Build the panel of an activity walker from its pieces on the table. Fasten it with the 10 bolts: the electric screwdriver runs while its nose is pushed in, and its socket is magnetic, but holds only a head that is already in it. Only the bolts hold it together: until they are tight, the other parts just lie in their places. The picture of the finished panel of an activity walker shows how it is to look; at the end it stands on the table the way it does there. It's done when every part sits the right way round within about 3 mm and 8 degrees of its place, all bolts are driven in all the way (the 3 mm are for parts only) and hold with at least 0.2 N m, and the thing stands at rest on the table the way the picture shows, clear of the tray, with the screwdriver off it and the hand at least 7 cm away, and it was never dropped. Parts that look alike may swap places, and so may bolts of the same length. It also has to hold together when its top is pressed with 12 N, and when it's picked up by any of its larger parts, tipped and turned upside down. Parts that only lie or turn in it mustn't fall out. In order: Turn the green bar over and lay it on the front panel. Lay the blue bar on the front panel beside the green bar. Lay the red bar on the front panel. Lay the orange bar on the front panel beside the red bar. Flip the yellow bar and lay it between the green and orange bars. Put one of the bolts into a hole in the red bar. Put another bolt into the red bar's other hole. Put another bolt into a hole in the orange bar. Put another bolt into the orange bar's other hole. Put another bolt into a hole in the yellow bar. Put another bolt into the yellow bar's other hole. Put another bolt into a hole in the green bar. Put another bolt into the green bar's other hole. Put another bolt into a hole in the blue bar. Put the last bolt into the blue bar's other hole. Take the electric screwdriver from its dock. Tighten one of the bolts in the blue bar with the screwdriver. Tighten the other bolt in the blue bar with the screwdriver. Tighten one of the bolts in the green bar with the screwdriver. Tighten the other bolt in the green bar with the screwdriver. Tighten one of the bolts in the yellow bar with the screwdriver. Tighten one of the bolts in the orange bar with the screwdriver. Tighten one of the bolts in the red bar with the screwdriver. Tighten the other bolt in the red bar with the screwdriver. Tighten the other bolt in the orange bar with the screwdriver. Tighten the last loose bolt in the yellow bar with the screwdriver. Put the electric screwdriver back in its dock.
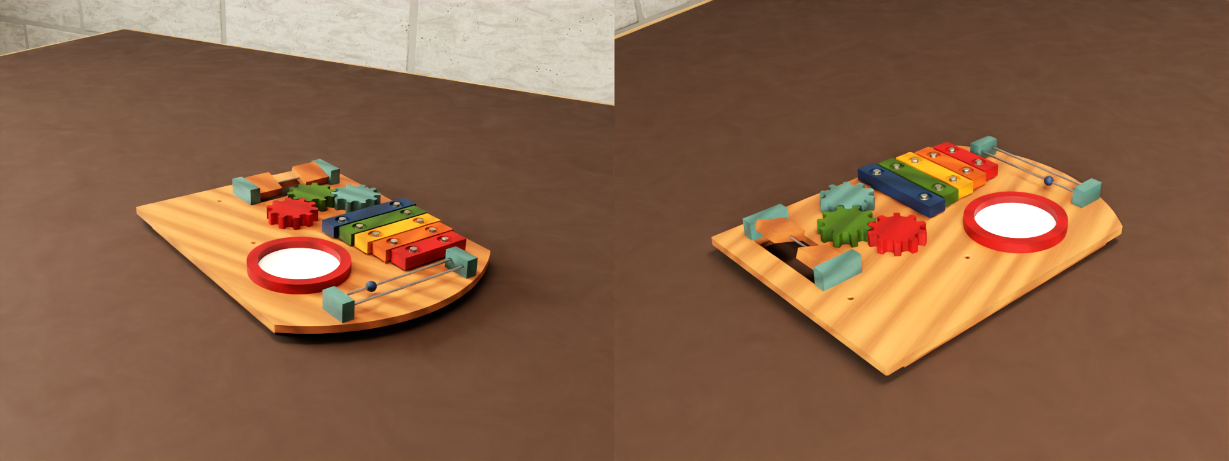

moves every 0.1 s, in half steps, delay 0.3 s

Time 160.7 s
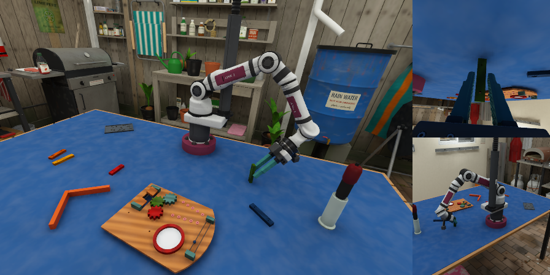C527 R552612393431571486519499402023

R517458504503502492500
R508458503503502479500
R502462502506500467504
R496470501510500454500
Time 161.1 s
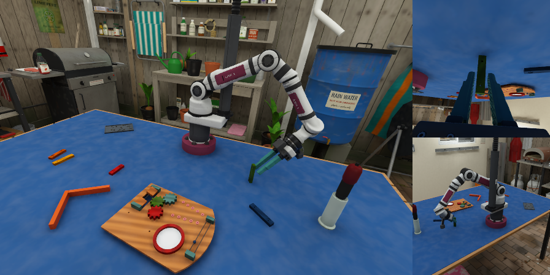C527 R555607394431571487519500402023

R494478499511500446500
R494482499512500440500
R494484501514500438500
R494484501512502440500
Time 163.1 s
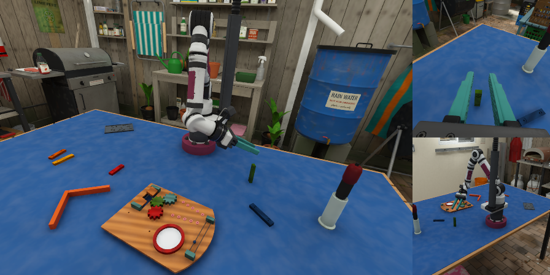C527 R549585392590540516517501401027

R500570500
R500556500
R500540500
R500524500
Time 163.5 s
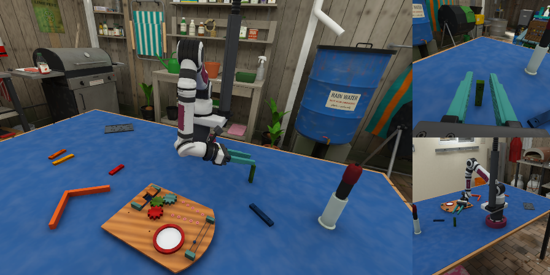C527 R548597392595525517518501402028

R500512500
hold
hold
hold
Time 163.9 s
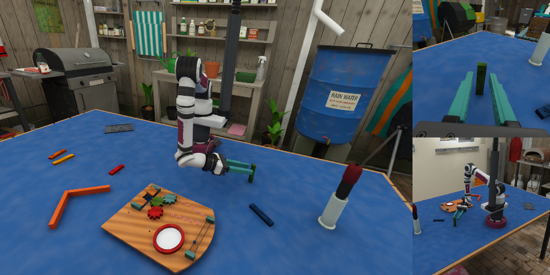C527 R548607392595525517518501402028

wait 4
R500502500
R502506502
R506508501
R510512503
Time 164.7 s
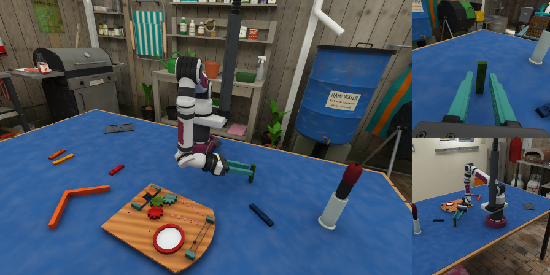C527 R548607392595526517518501402028

R512516502
R512516502
R510512503
R506508501498500502500
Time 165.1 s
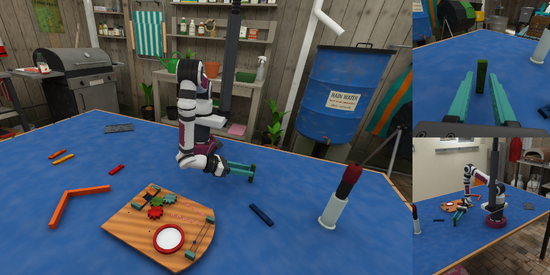C527 R550609393595526517518501402028

hold
R500500500500500500500
R500500500
R500500500500500500479
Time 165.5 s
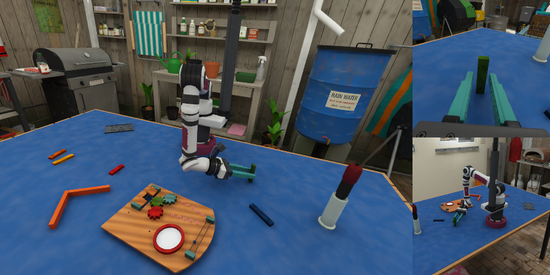C527 R552612393595526517518501402028

hold
hold
hold
hold
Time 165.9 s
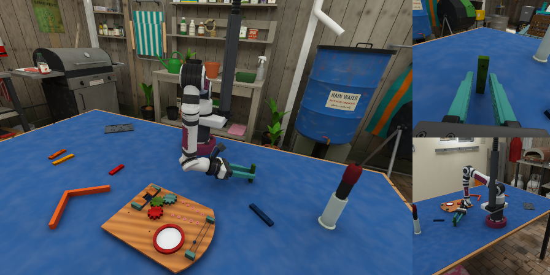C527 R552612393595527517518501402024

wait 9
R500496500
R500492500
R498480498498500502500
R493468495497498505500
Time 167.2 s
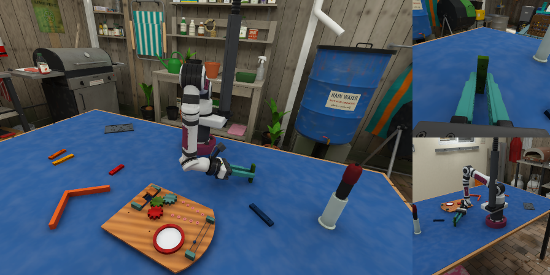C527 R552612393595527517518501402016

R480462487491492511500
R466460476485486520500
R451470466476480532500
R436482456467474541500
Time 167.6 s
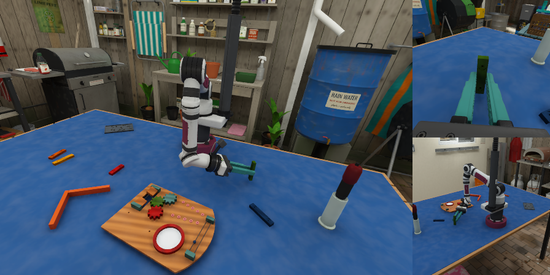C527 R551608393594529517518500402016

R424490448464472545500
R420496444462472550500
R417502443463472552500
R415504441463472552500
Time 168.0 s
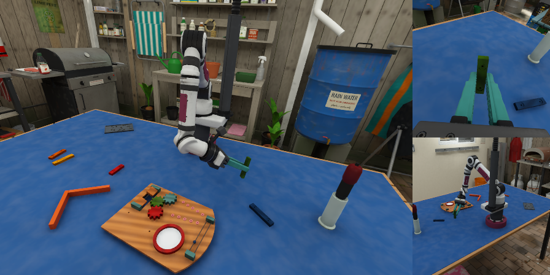C527 R541601386582552523533489406016

R415508439460470550500
R417510437461470552500
R417512437461472552500
R417514437461472552500
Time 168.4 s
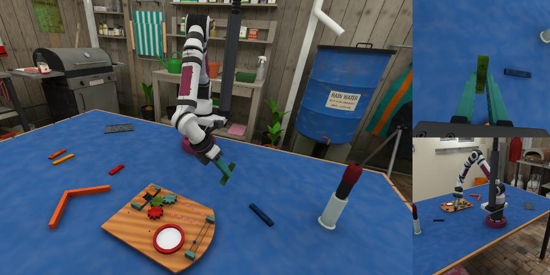C527 R523601374553583518557481420016

R421518438462474550500
R427518441466476545500
R443522451473480536500
R459526465479484527500
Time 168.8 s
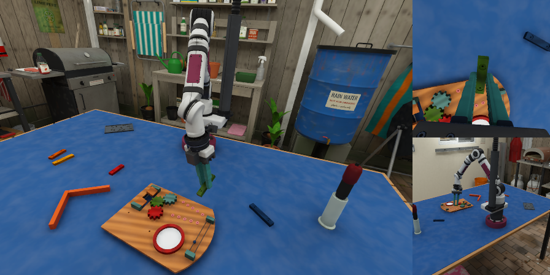C527 R505603360517599499579486440016

R477528479486490518500
R491526491493496509500
R498522498
R500514500
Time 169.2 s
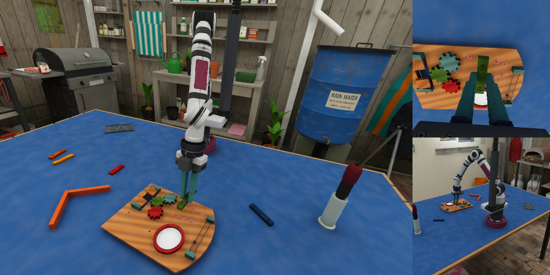C527 R492608350492598480589498454016

R500508500
hold
hold
hold
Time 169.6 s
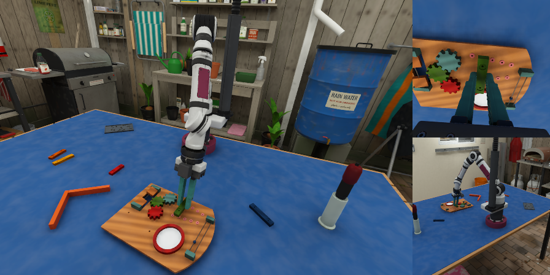C527 R491613349489597477590500456016

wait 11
R500502500
R500506500498500502500
R500508500
R500510500
R498512500
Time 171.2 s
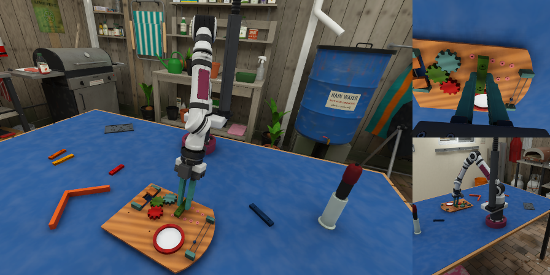C527 R490613349489597477590500456016

R498512500
R500510500
R500506500
hold
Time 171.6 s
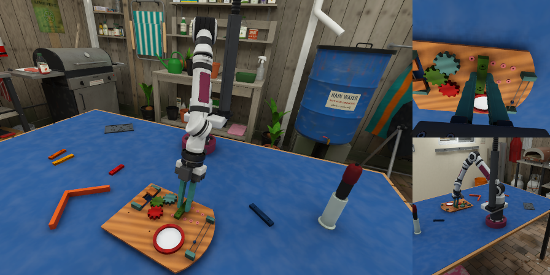C527 R490615349488596476590500456016

R500502500
hold
hold
hold
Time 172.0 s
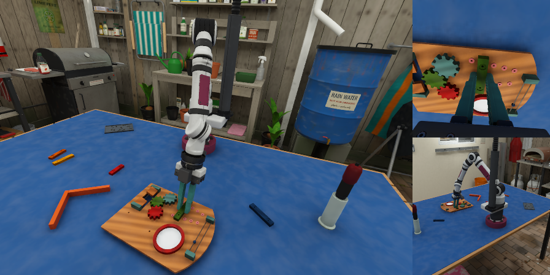C527 R490617349488596476590500456016

R500502498500500500515
R500502498500500500507
hold
hold
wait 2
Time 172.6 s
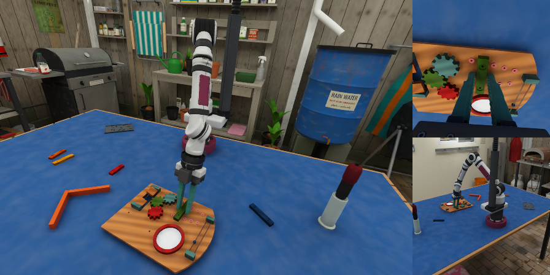C527 R490617349488596476590501456028

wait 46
R500496502
R500492502
R504484501500498500500
R508474503502496500500
R521466507504490501500
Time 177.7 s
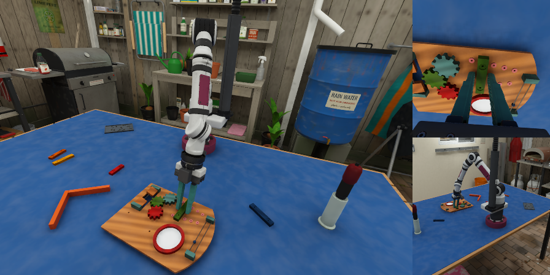C527 R490617349488596476590500456023

R538460511506480501505
R561466516508468501500
R579476517512458500500
R590486520514452500500
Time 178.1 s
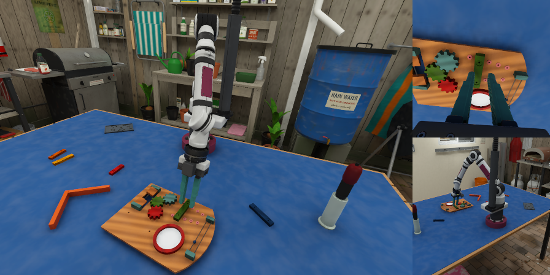C527 R494610350489597477592502462023

R596494523516448498500
R600502525516446498500
R600508525516446498500
R596514525516448498500
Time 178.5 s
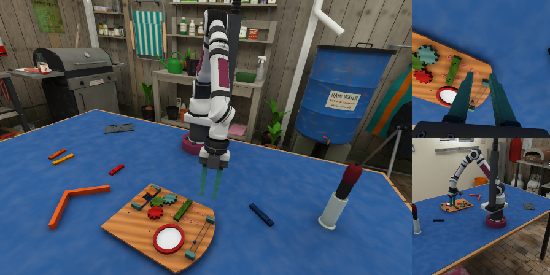C527 R511605354494598483600505493028

R594518524516450498500
R582524521512456498500
R565530517510464499500
R544530512508476499500
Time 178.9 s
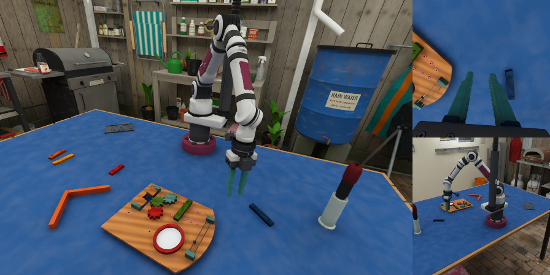C527 R532607360498600493595504532028

R525528507504488497500
R510524503502494498500
R502516500
R500508498
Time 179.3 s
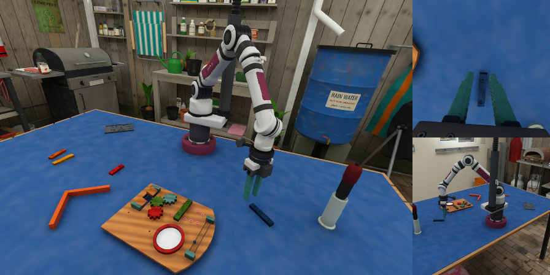C527 R544613363499600500585501553028

hold
hold
hold
hold
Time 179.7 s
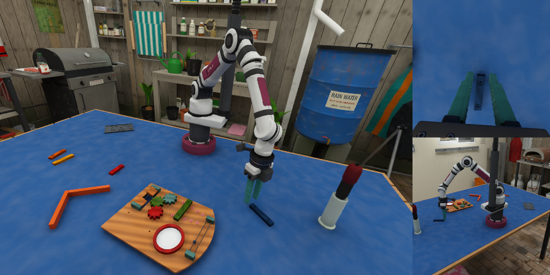C527 R545616363500600500584500554028

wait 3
R500504500
R500508500
R500514502
R500518502
R500518500
R500516500
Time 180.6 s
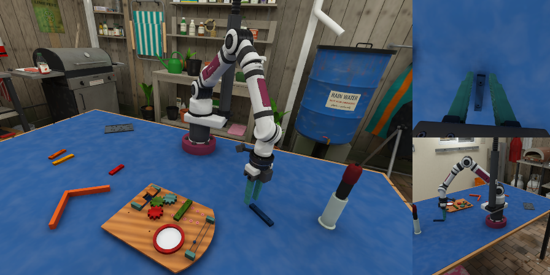C527 R545617363500600500584500554028

R500512500
hold
R500502500
hold
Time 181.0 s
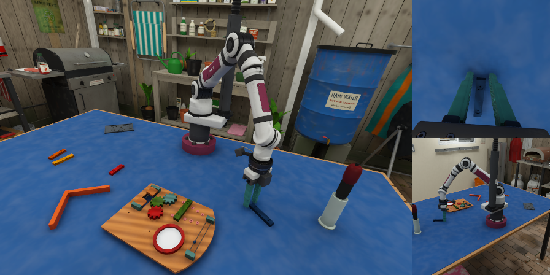C527 R545621363500600500584500554028

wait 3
R500500500498500500479
hold
hold
R500500500
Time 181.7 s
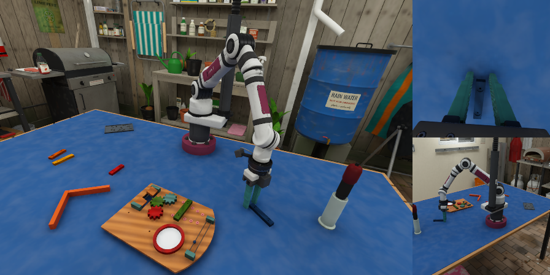C527 R545622363500600500584500554028

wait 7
R500498500
R500494500
R498484500
R494470501500504500500
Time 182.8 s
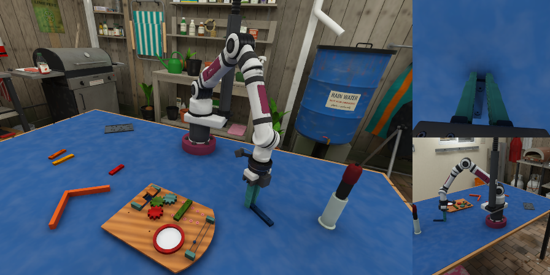C527 R545622363500600500584501554016

R482460500502510500500
R464454499502520500500
R443456498500530500500
R425464498500542502500
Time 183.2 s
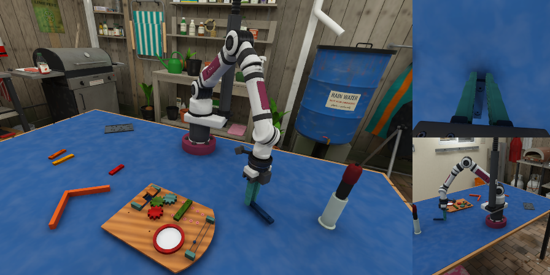C527 R544618363500600499585501553016

R411474500500550502500
R403482499500554502500
R399488500500556502500
R399494500500556502500
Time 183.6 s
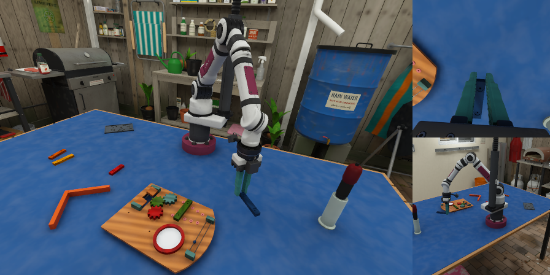C527 R533609363501600499594500534016

R401500499501554504500
R405506499501552504500
R419514497500544502500
R437522498500534502500
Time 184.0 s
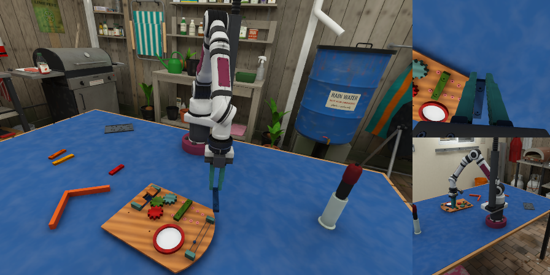C527 R512606363501600499600499493016

R458526500500522502500
R480526501500512502500
R492522499
R498516500
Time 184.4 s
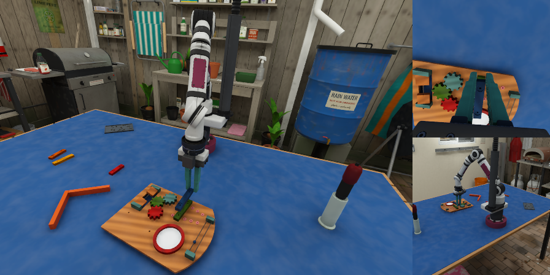C527 R494608362501600500592499461016

R500508500
R500504500
hold
hold
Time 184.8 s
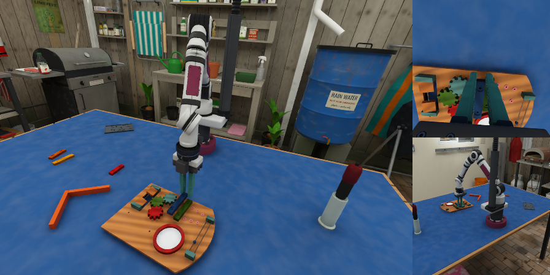C527 R491613362500600500590500456016

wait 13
R500502502
R503506504
R502508502500500502500
R500510500
R500510500
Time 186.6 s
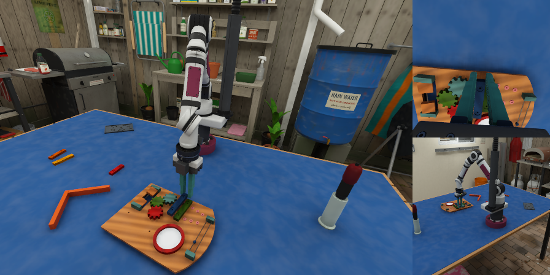C527 R492614362500600500590500456016

R500510500
R500508498
R498506498
hold
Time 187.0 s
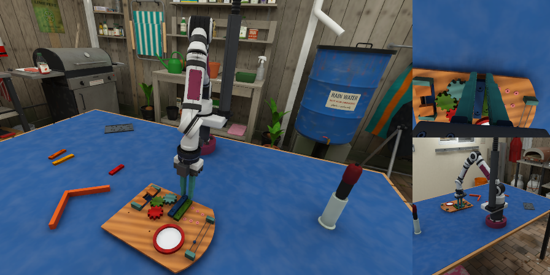C527 R492616363499600500590501456016

R500502500
hold
hold
hold
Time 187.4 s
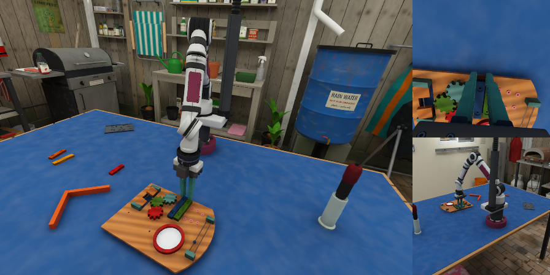C527 R492617363499600500590501456016

hold
R500500500500500500515
R500500500500500500507
hold
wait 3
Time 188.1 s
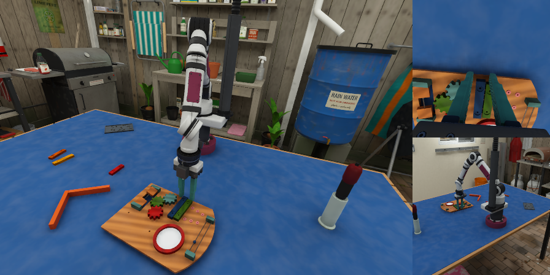C527 R492617363499600500590501456031

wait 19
R500498500
R500494502500500500504
R499484504500498500500
R497472508500496500505
R486462514500488500500
